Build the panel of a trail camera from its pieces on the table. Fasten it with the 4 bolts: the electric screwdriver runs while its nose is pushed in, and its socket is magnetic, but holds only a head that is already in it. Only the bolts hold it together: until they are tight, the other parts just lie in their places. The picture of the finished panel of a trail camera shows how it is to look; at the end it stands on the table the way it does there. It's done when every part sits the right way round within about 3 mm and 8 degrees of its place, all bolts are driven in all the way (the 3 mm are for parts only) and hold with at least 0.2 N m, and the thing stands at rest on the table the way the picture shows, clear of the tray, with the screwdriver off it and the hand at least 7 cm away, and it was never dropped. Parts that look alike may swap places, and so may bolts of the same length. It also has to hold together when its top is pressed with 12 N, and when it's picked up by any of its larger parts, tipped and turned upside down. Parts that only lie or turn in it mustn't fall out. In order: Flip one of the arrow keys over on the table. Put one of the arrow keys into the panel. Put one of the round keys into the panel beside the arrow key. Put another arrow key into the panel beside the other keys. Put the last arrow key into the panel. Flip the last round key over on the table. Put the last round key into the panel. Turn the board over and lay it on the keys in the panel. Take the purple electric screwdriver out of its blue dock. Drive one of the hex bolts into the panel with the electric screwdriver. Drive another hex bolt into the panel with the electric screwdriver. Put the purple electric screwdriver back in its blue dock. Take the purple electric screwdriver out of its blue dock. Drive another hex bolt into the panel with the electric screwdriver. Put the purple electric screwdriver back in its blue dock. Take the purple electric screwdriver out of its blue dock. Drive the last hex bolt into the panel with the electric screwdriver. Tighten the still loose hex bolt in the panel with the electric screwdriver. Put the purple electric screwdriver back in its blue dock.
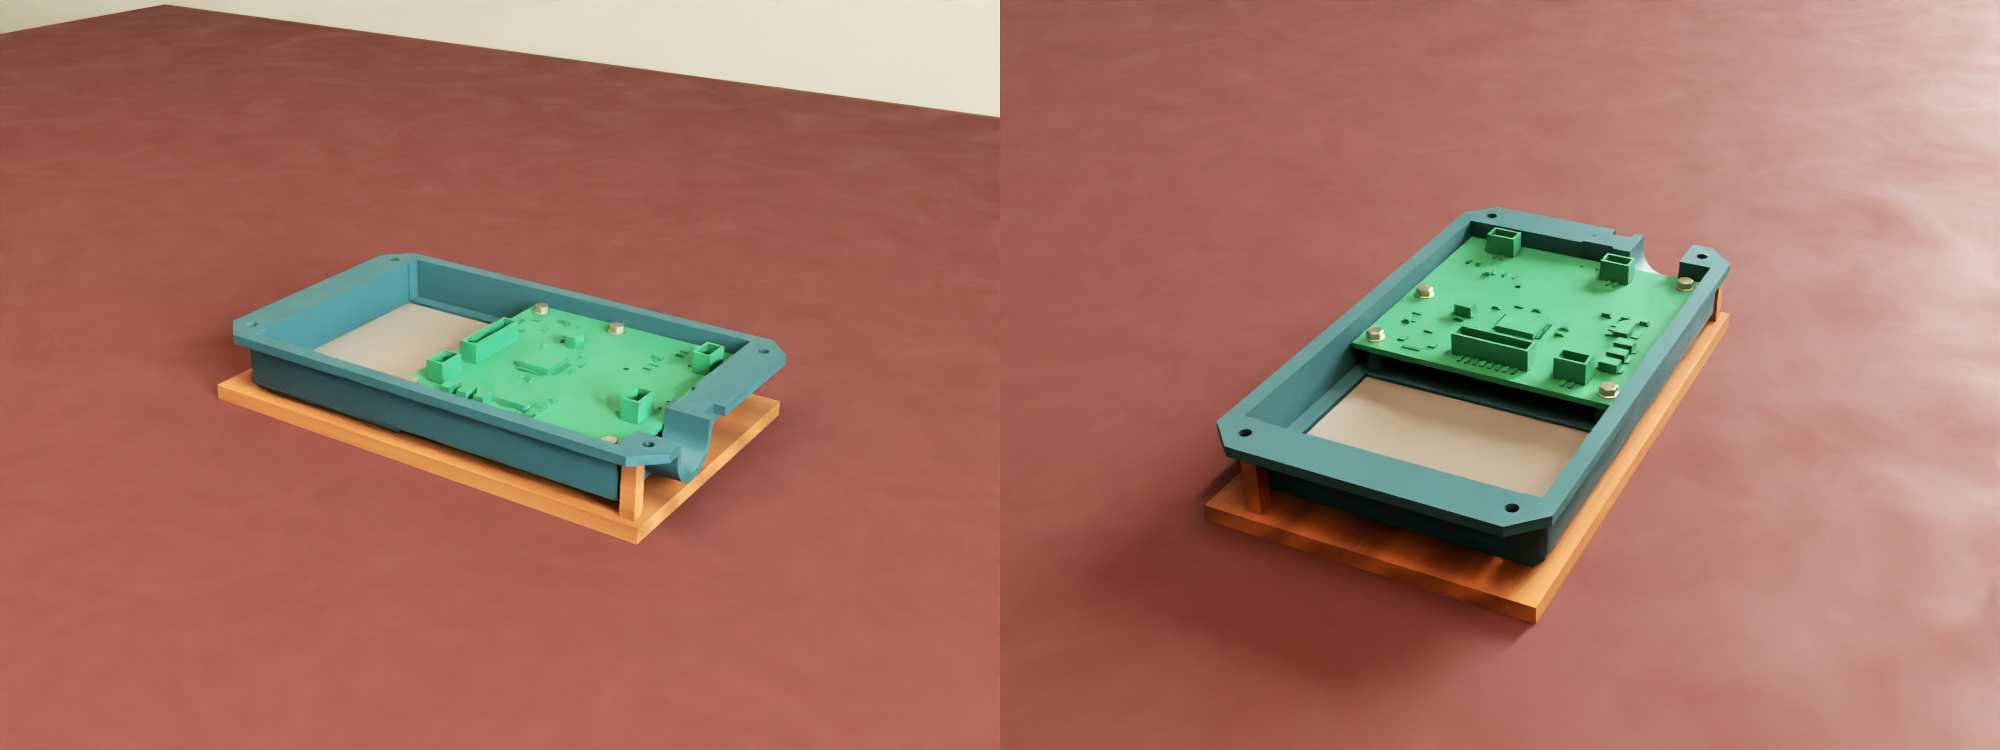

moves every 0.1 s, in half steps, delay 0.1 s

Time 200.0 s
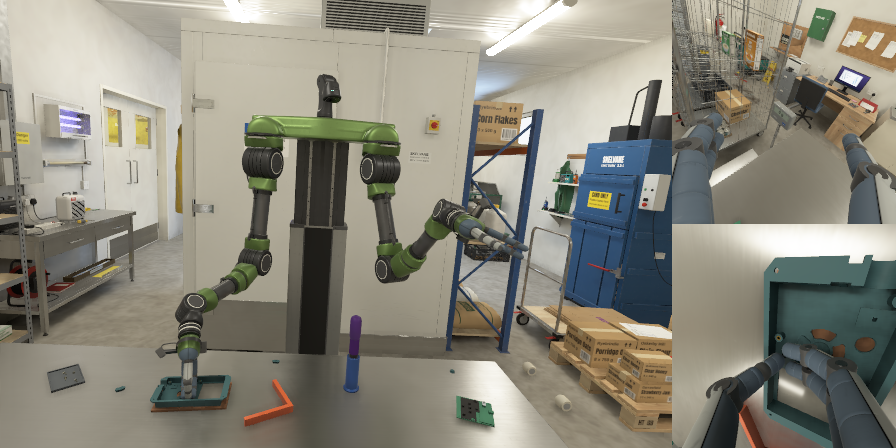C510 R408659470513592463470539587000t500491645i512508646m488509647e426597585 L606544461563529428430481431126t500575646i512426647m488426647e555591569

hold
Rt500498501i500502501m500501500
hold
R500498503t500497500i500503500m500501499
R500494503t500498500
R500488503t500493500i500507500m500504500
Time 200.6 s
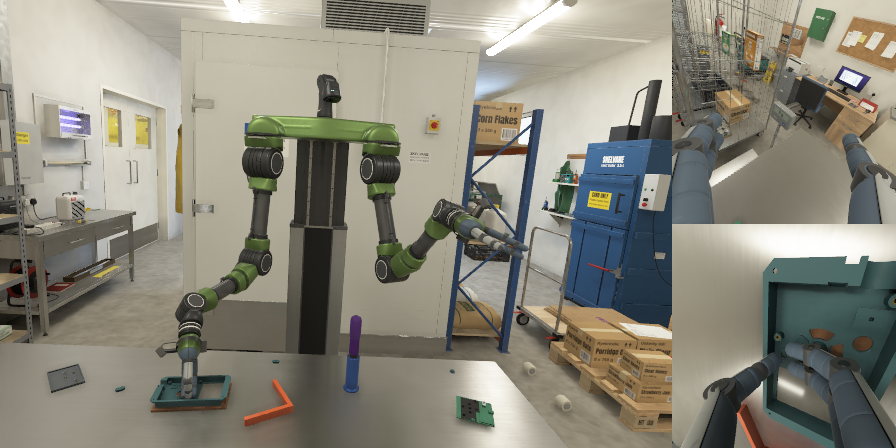C510 R408659470513592463470539587006t500488645i512511646m488511646e426597586 L606544461563529428430481431126t500575646i512426647m488426647e555591569

R499480502t500496500i500503500m500502500
R498474506t500489500i500509500m500509500
R497468510t500489500m500508500
R498470513i500508500m500510500
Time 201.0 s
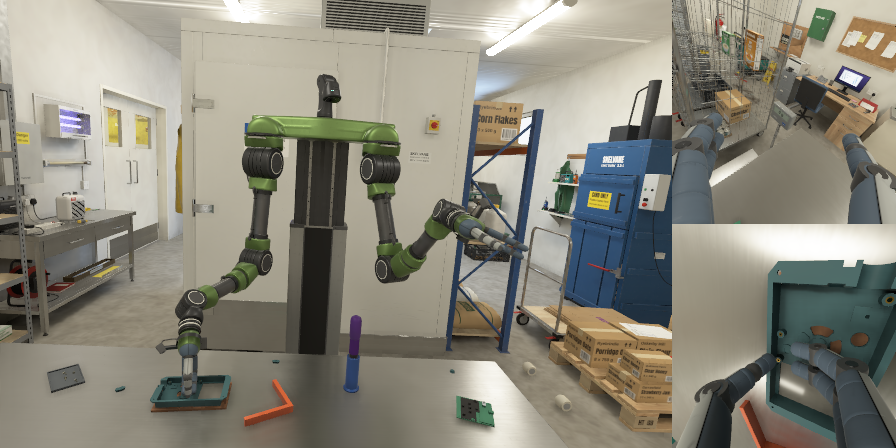C510 R408655471513592463470539587024t500478645i512519646m488518646e427597587 L606544461563529428430481431126t500575646i512426647m488426647e555591569

R497474510t500492500i500510500m500511500
R497484508
hold
Rt500499500i500502500
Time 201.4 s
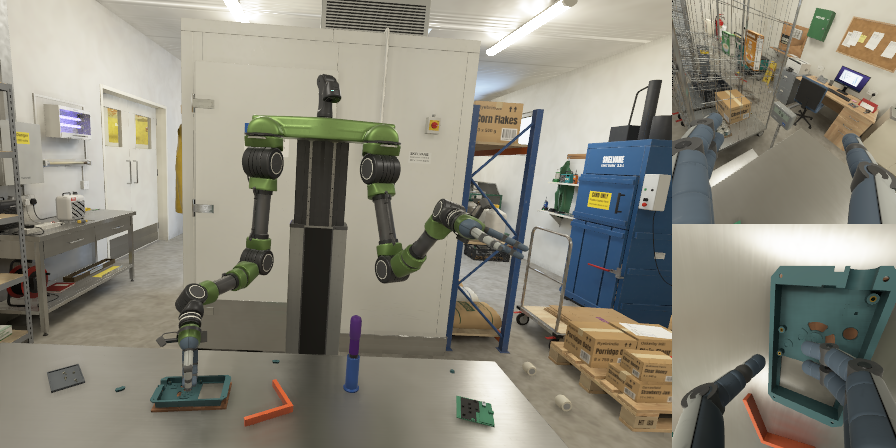C510 R407652472513592463470539587040t500470645i512528646m488528646e427597588 L606544461563529428430481431126t500575646i512426647m488426647e555591569

hold
hold
hold
R500498503
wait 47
R499494502
R499490502
R493484502502500501500
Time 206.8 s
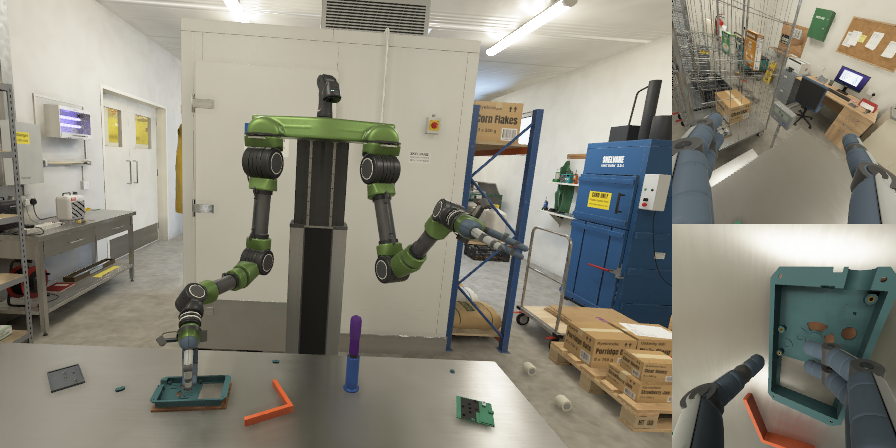C510 R407652472513592463470539587042t500470645i512529646m488529646e427597588 L606544461563529428430481431126t500575646i512426647m488426647e555591569

R482480504503498502500
R465478506508494503500t500504500i500497500m500497500
R447480510511488506500t500508498i500494499m500494499
R426488512514484508500t500514496i500489498m500489498
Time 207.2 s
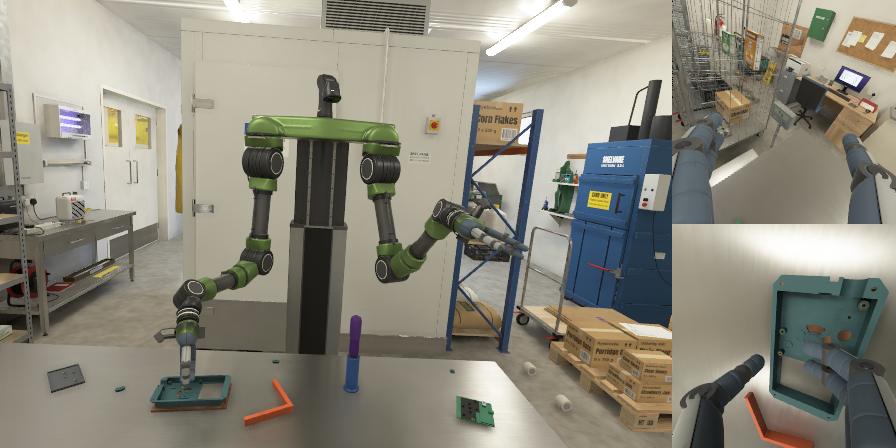C510 R405649473512593464469538587041t500471645i512528646m488529646e427597587 L606544461563529428430481431126t500575646i512426647m488426647e555591569

R408496513517480510500t500514496i500489497m500489497
R391506516522478511500t500495502i500503501m500503501
R382510517523476512500t500491503i500505502m500505502
R379514522525474514500t500491503i500506502
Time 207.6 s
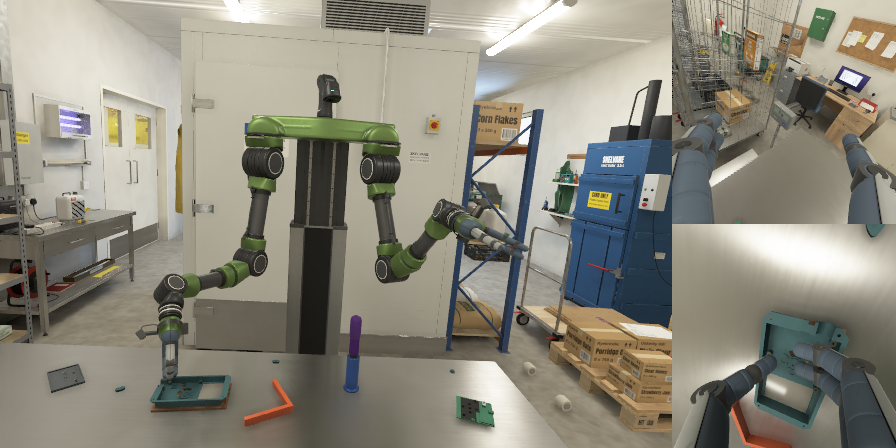C510 R392648474510596474459528587019t500483642i512519645m488519644e421596579 L606544461563529428430481431126t500575646i512426647m488426647e555591569

R379514525523474512500t500498501i500501501m500501501
R382512524522474514500
R389512522520476513500
R402510517519478512500t500504499i500497499m500497499
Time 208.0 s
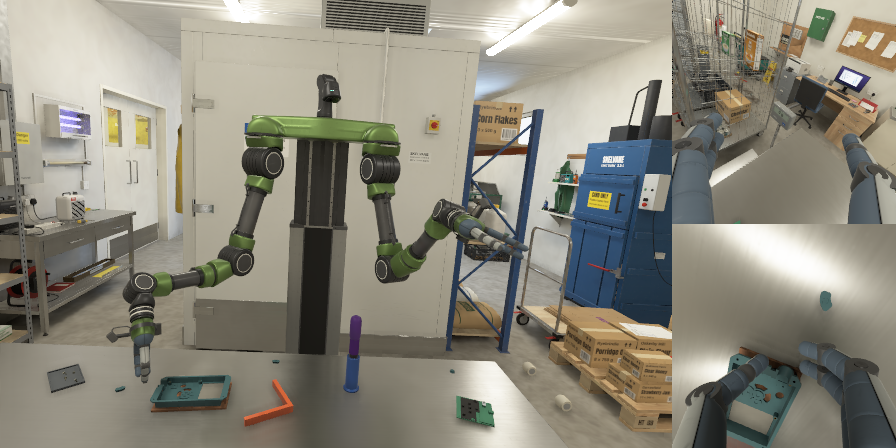C510 R372651478506599487445514582033t500475645i512524647m488524647e411592568 L606544461563529428430481431126t500575646i512426647m488426647e555591569

R419510515517482510500t500501500i500499500m500499500
R442506511512488507500
R461504508509492504500
R479502504
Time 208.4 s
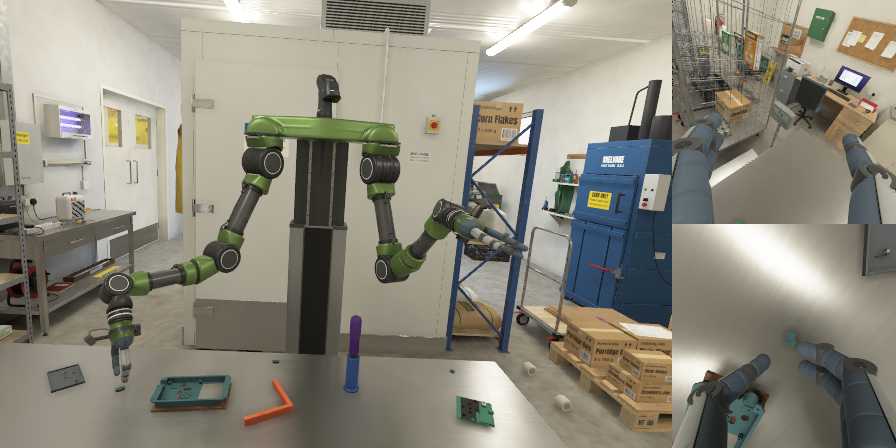C510 R357653480501600497436503576030t500476645i512523647m488523646e401587561 L606544461563529428430481431126t500575646i512426647m488426647e555591569

hold
hold
hold
hold
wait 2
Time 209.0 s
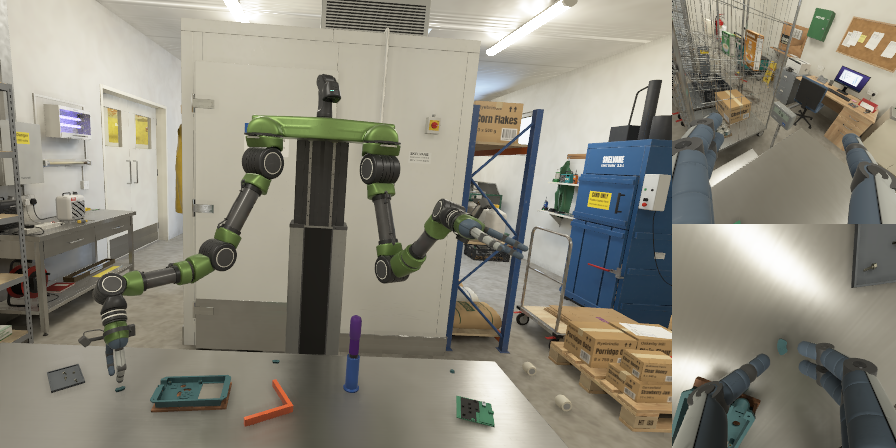C510 R354653481500600500434500575030t500476645i512523647m488523647e399585559 L606544461563529428430481431126t500575646i512426647m488426647e555591569

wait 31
Rt500501500i500499500m500499500
R502502501t500503499i500497499m500498499
R503510500t500507498i500494498m500494498
R503522500499502502500t500515495i500488497m500488497
R504534498499504502500t500523490i500482494m500482494
R504538498t500519491i500484494m500484494
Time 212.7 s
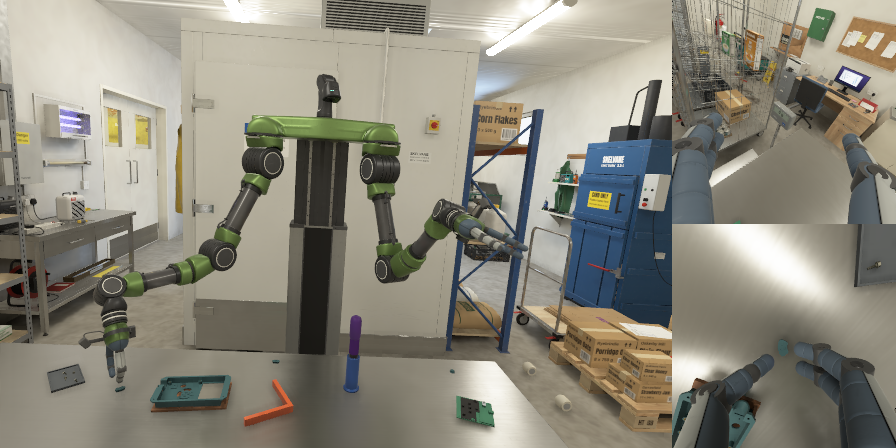C510 R355655480500600500434500576017t500483643i512517645m488518645e399585559 L606544461563529428430481431126t500575646i512426647m488426647e555591569

R504534501t500514494i500486495m500487495
R504526501500502500500t500484508i500511505m500511505
R504516501t500483509m500512506
R503510500
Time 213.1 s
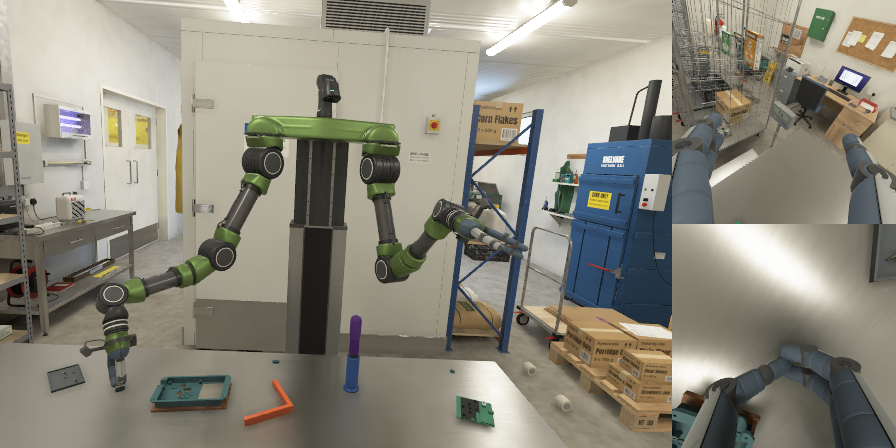C510 R355661480500600499436500577000t500497638i512506642m488506642e399585558 L606544461563529428430481431126t500575646i512426647m488426647e555591569

hold
hold
R500498503
hold
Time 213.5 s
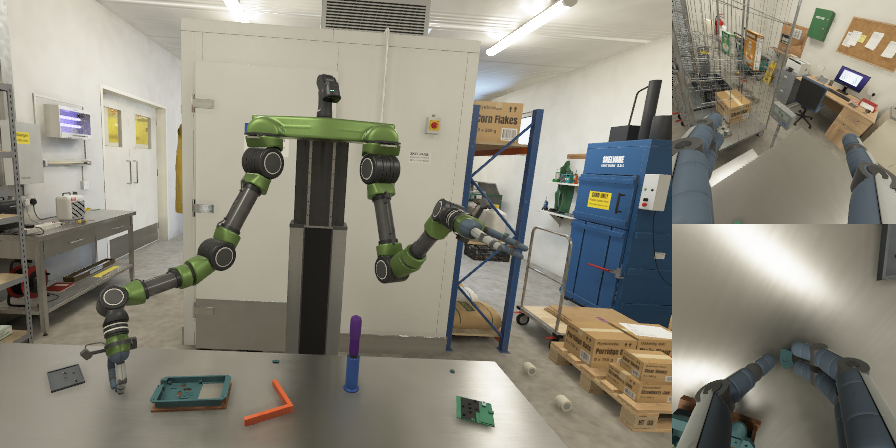C510 R355662480500600499436500577018t500482646i512517646m488517647e399584557 L606544461563529428430481431126t500575646i512426647m488426647e555591569

hold
Rt500504500i500497500m500496500
Rt500505500i500495500m500495500
Rt500505500m500495500
Rt500505500i500495500m500494500
Rt500505500i500495500m500494500
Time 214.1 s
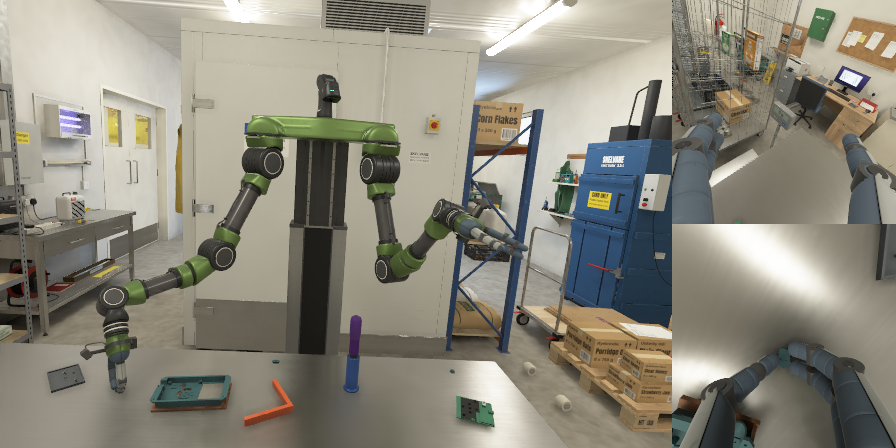C510 R355662480500600500436500577009t500487646i512513646m488513647e399584558 L606544461563529428430481431126t500575646i512426647m488426647e555591569

Rt500501500i500495500m500499500
Rt500499500i500495500m500500499
Ri500494500
Rt500504499i500499499m500496499
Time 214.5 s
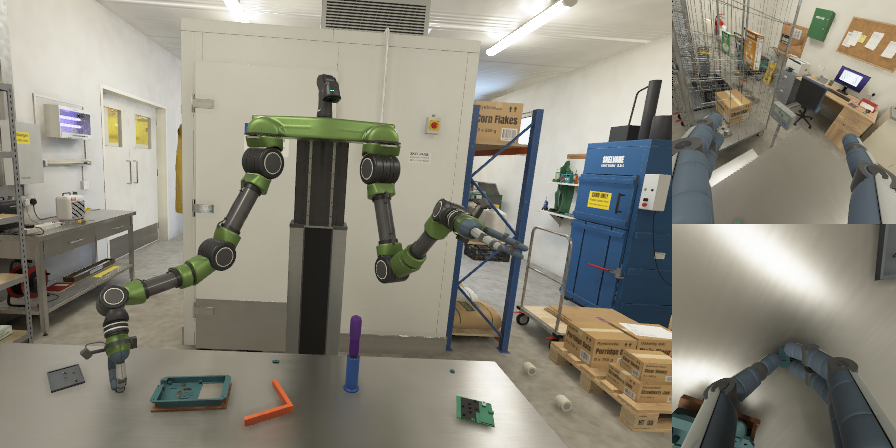C510 R355662480500600499436500577006t500487646i512508647m488512647e399584558 L606544461563529428430481431126t500575646i512426647m488426647e555591569

Rt500507498i500497498m500494499
hold
Rm500495498
hold
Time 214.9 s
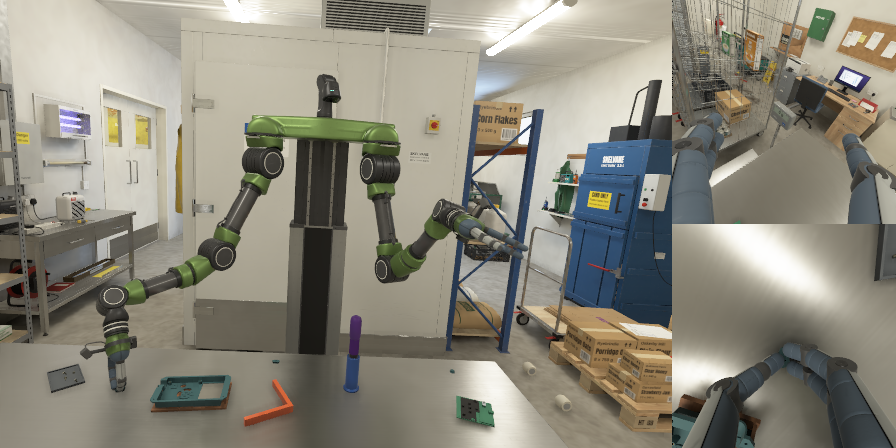C510 R355662480500600499436500577000t500492645i512507646m488509647e399584558 L606544461563529428430481431126t500575646i512426647m488426647e555591569

Rt500502499i500498499
R502494504m500497499
R502486504
R502476504
